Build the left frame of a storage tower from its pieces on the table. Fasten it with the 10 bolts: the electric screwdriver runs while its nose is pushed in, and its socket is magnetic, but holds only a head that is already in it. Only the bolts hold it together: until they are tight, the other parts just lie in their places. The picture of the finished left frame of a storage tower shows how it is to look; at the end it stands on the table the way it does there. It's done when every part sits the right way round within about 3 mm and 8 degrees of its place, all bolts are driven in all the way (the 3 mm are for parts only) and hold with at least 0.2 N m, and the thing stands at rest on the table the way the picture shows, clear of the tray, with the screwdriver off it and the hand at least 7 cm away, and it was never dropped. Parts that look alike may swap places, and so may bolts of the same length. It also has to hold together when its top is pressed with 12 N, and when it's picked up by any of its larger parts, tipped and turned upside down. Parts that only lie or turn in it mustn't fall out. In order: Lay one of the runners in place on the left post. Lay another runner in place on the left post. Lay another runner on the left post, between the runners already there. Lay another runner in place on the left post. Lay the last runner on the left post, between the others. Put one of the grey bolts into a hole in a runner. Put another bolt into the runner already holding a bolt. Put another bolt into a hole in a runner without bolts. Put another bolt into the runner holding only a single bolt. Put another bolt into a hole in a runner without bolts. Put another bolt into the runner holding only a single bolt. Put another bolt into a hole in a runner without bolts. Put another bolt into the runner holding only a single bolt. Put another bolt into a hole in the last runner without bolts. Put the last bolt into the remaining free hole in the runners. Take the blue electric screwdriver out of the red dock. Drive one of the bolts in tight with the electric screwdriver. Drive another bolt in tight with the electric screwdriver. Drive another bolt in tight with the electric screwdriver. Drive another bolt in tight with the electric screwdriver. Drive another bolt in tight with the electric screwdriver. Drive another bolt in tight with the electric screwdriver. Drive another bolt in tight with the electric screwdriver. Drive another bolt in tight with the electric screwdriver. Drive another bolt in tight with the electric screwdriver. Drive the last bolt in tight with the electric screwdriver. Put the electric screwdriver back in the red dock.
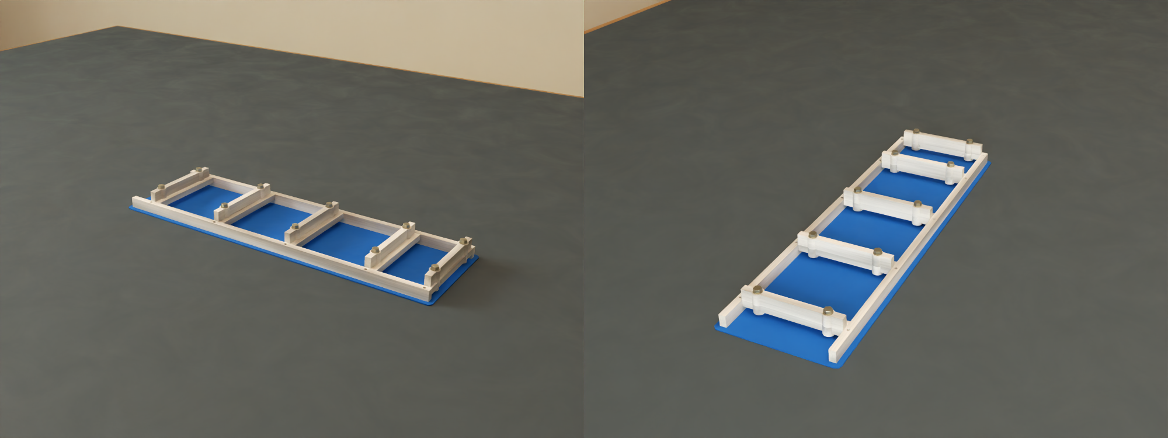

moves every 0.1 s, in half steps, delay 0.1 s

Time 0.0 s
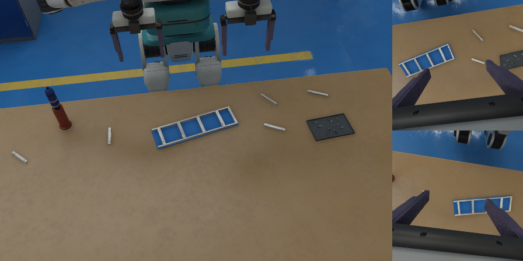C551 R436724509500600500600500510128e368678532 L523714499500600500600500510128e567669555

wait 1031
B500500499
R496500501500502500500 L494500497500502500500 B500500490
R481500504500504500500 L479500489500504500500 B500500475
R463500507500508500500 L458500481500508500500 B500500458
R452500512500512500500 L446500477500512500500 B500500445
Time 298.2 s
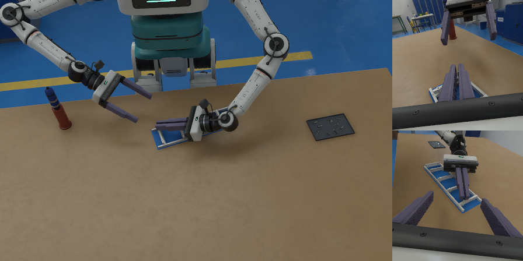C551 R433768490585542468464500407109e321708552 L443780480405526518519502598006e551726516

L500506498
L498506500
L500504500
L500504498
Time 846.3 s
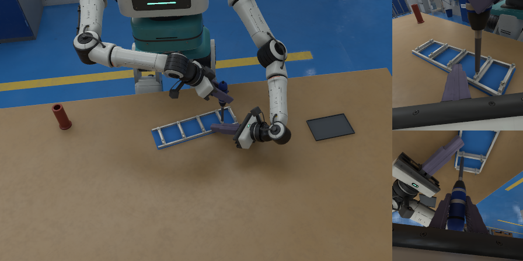C551 R509754487559577522465500594030e398703499 L494785479420540544548500588000e549737521

hold
hold
hold
hold
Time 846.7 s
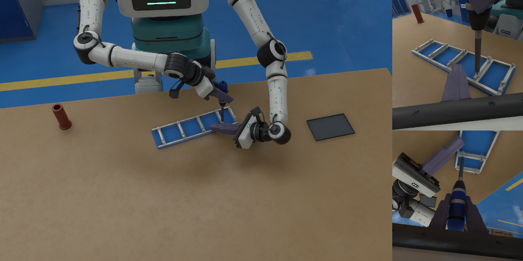C551 R509754487560577522466500594030e398703499 L494785479420540544548500588000e549737521

hold
hold
hold
hold
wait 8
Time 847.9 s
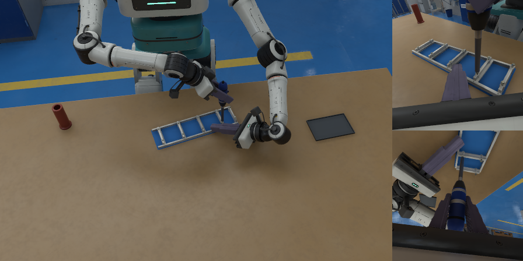C551 R509754487560577522466500594030e398703499 L494785479420540544548500588000e549737521

hold
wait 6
R500500500
R500498500
R500496498
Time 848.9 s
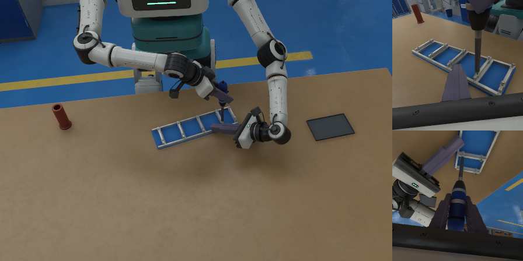C551 R509754487560577522465500594030e398703499 L494785479420540544548500588000e549737521

hold
hold
R502500498
hold
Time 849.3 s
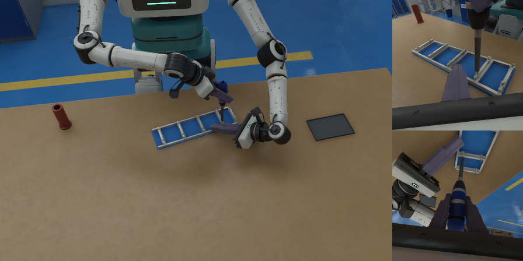C551 R509753487559577522465499594030e399703499 L494785479420540544548500588000e549737521

hold
R500500500
R500502500
hold
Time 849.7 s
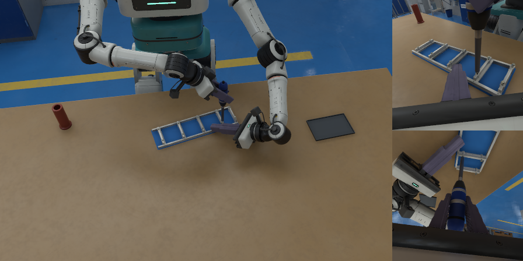C551 R509753487559577522465500594030e399703499 L494785479420540544548500588000e549737521

R500502500
hold
hold
hold
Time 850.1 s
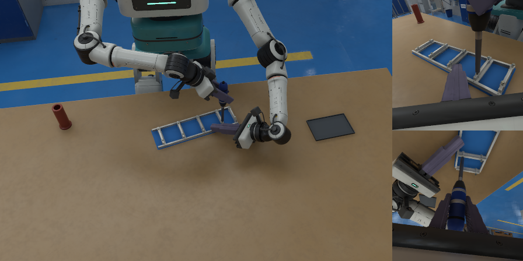C551 R509754487559577522466500594030e399703499 L494785479420540544548500588000e549737521

hold
R498498498
hold
hold
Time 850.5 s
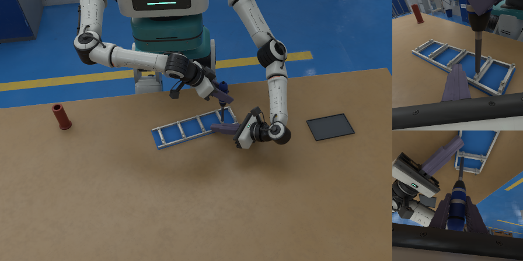C551 R509754487559577522465500594030e399703499 L494785479420540544548500588000e549737521

R500500500
hold
R500502500
hold
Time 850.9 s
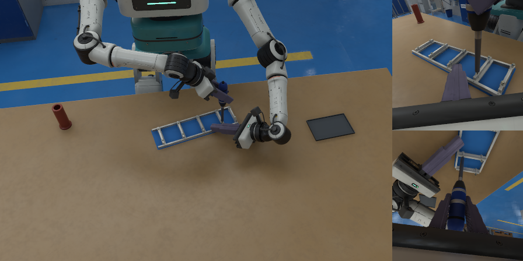C551 R509754487559577522466500594030e399703499 L494785479420540544548500588000e549737521

hold
hold
hold
hold
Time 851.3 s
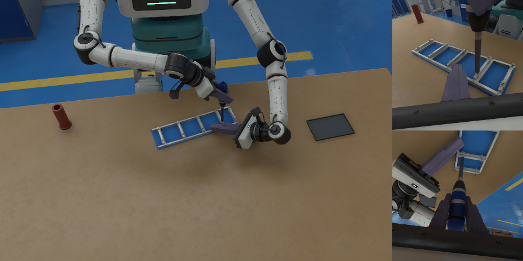C551 R509754487559577522466500594030e399703499 L494785479420540544548500588000e549737521

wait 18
R500498500
R500500500
hold
R500502500
hold
R500502502
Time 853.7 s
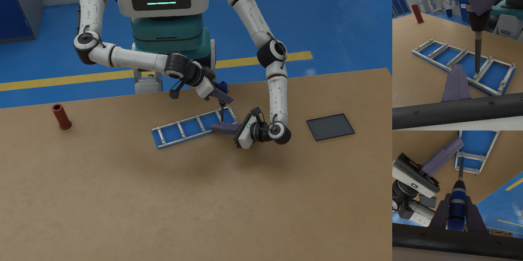C551 R509754487559577522466500594030e399703499 L494785479420540544548500588000e549737521

hold
R498502500
R498502498
R500502496
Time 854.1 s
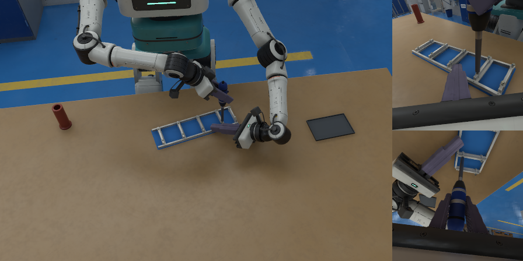C551 R509754487560577522466500594030e398703499 L494785479420540544548500588000e549737521

hold
hold
hold
hold
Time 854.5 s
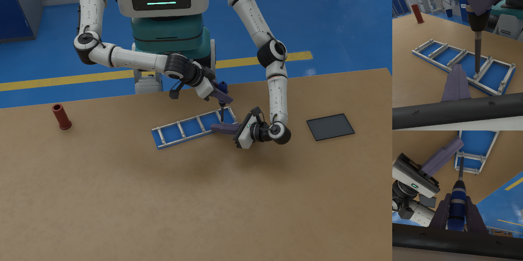C551 R509754487559577522465499594030e399703499 L494785479420540544548500588000e549737521

hold
R500502500
hold
hold
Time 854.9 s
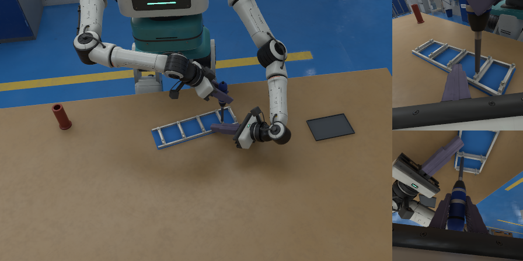C551 R509754487559577522466500594030e398703499 L494785479420540544548500588000e549737521

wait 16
R500500498
hold
R502500498
hold
R502500498
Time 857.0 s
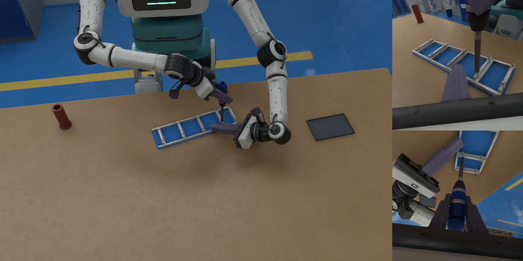C551 R509754487559577522465499594030e399703499 L494785479420540544548500588000e549737521

hold
R502502500
hold
R498500500
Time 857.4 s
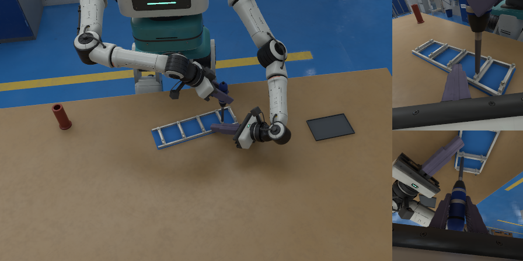C551 R509754487559577522466499594030e399703499 L494785479420540544548500588000e549737521

R496500498
R499500496
R502500496
hold
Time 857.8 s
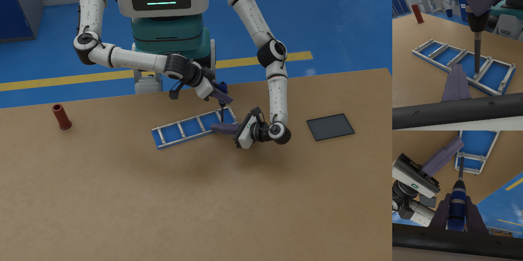C551 R509754487560577522466499594030e399703499 L494785479420540544548500588000e549737521

R500500500
R500500500
hold
hold
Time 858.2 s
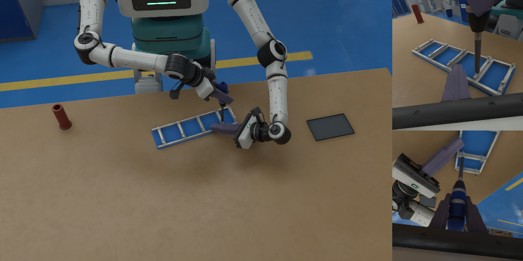C551 R509754487559577522466499594030e399703499 L494785479420540544548500588000e549737521

hold
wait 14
R500502500
hold
R500506500
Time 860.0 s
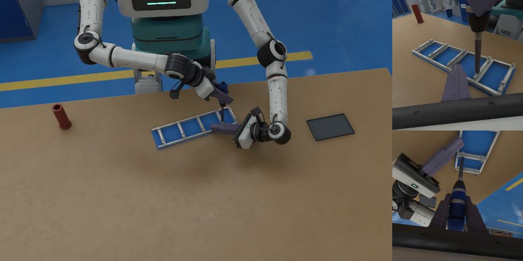C551 R509754487559577522466500594030e399703499 L494785479420540544548500588000e549737521

R500510500
R500512498
hold
R500510500
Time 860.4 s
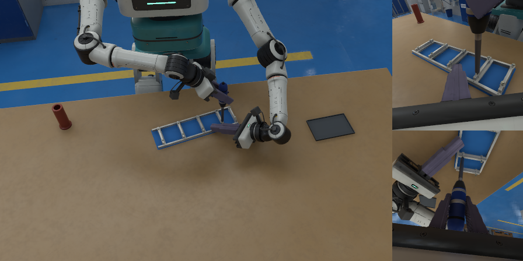C551 R509755487559577522466499594030e399703499 L494785479420540544548500588000e549737521

hold
R500510500
hold
R502512500
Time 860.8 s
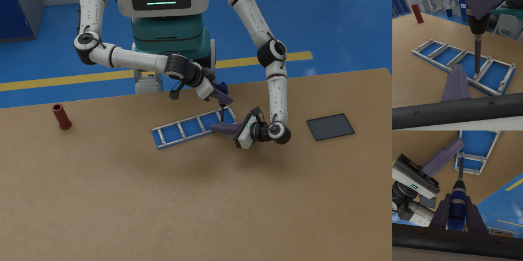C551 R509755487560577522466500594030e399704499 L494785479420540544548500588000e549737521

hold
hold
R500510500
hold
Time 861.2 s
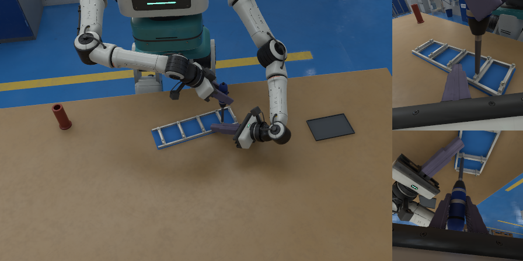C551 R509755487559578522466500594030e399704499 L494785479420540544548500588000e549737521

R500510498
R500510498
hold
R500512500
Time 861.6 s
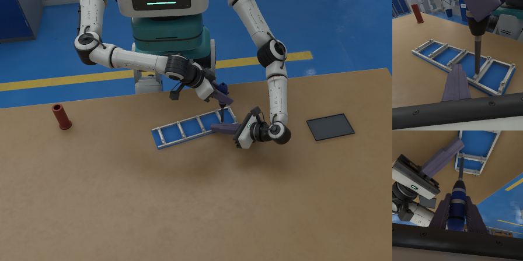C551 R509755487559577522466499594030e399704499 L494785479420540544548500588000e549737521

hold
hold
hold
hold
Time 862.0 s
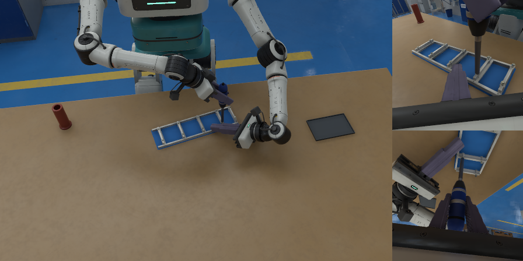C551 R509756487559577522466500594030e399704499 L494785479420540544548500588000e549737521

R500512500
hold
hold
hold
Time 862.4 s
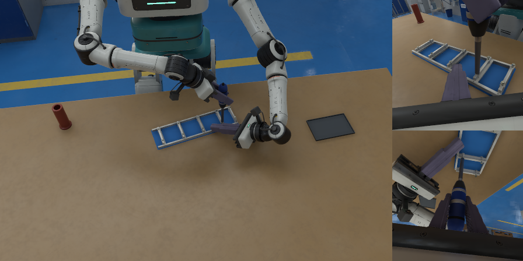C551 R509756487560577522466500594030e399704499 L494785479420540544548500588000e549737521

hold
hold
R502512498
hold
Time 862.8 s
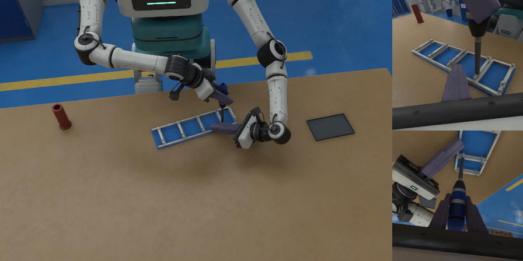C551 R509756487560577522466500594030e399704499 L494785479420540544548500588000e549737521

hold
hold
hold
hold
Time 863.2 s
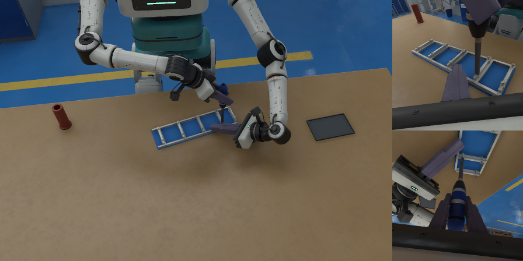C551 R509756487559577522466499594030e399704499 L494785479420540544548500588000e549737521

hold
R500510498
hold
hold
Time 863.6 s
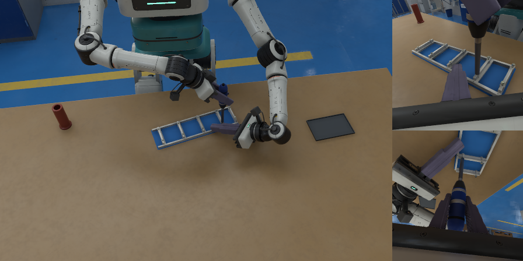C551 R509756487559577522465499594030e399704499 L494785479420540544548500588000e549737521

R500512500
hold
R500512498
hold
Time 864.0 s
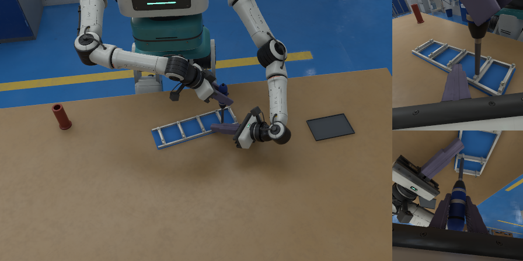C551 R509756487559577522466500594030e399704499 L494785479420540544548500588000e549737521

hold
hold
hold
hold
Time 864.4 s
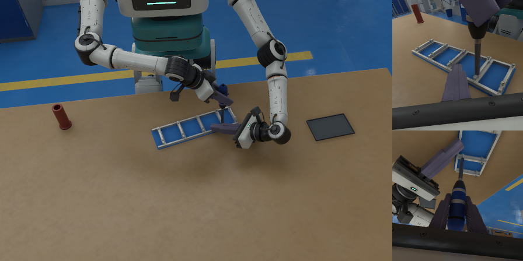C551 R509757487559577522466499594030e399705499 L494785479420540544548500588000e549737521

R500512498
hold
hold
hold
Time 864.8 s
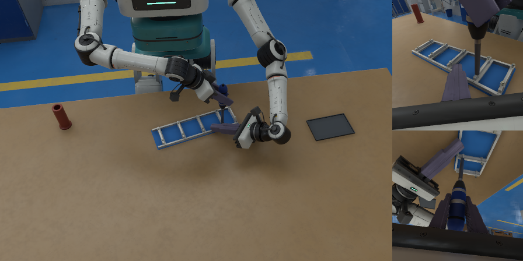C551 R509757487560577522466499594030e399705499 L494785479420540544548500588000e549737521

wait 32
R500510500
R500506500
R500498500
R500488500
R500478500
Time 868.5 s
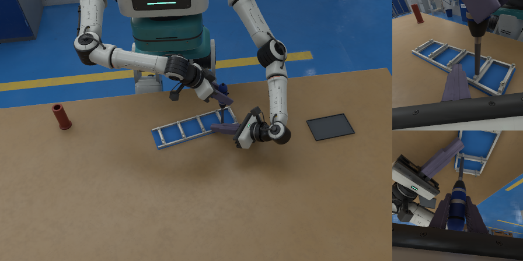C551 R509756487560577522465500594030e399704499 L494785479420540544548500588000e549737521

R500474500
R499482506
R493492521
R485494538
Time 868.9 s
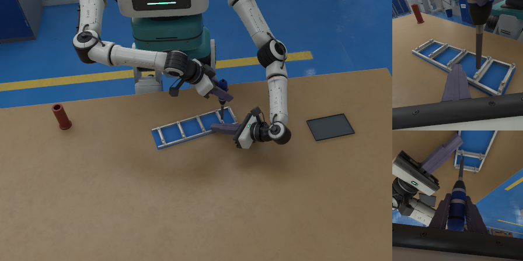C551 R509752488559577522466500594030e398702499 L494785479420540544548500588000e549737521

R480498550
R480500550
R486504534
R492508517
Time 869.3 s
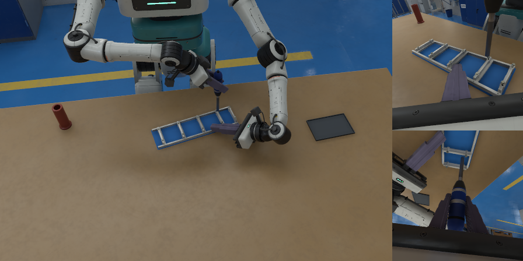C551 R505751499560577522466500594030e391700498 L494785479420540544548500588000e549737521

R499508506
R502504498
R500502498
R500502500
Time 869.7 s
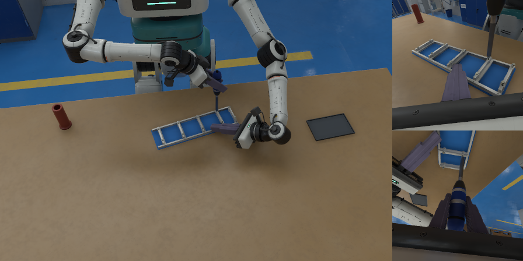C551 R504753500559577522466500594030e390701498 L494785479420540544548500588000e549737521

R500504500
hold
R500502498
hold
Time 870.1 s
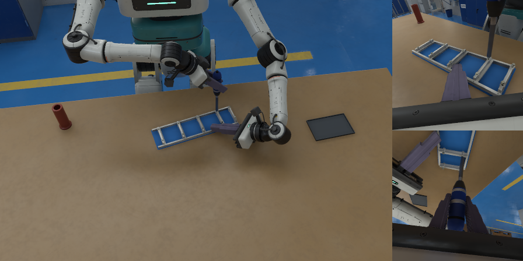C551 R504753500559577522466500594030e390701499 L494785479420540544548500588000e549737521

R500502498
R500504500
hold
R498504502
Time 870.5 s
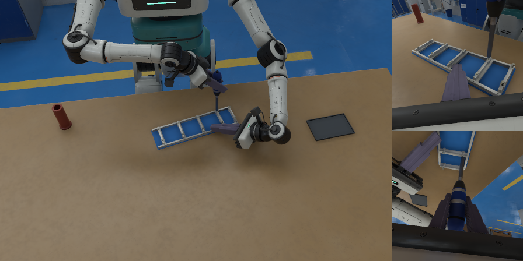C551 R504753500559577522466500594030e390701499 L494785479420540544548500588000e549737521

R498504500
R498504498
hold
hold
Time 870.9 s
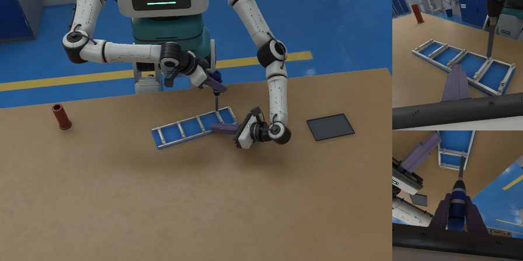C551 R504753500560577522465500594030e390701499 L494785479420540544548500588000e549737521

R500506498
hold
hold
hold
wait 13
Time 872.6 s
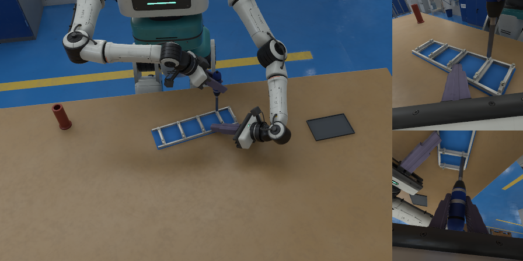C551 R504754500560577522466500594030e390702499 L494785479420540544548500588000e549737521

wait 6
R500504498
R500502498
R500498500
R500498500
R502496498
hold
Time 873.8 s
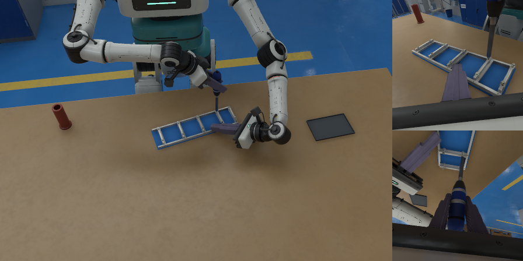C551 R504753500559577522466500594030e391701499 L494785479420540544548500588000e549737521

R500498498
hold
R500502500
hold
hold
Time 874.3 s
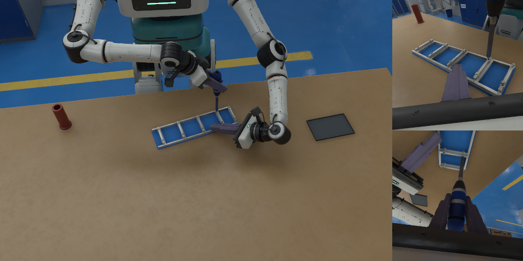C551 R504753500559577522466500594030e391701499 L494785479420540544548500588000e549737521

R500500498
R502502498
R502502500
hold
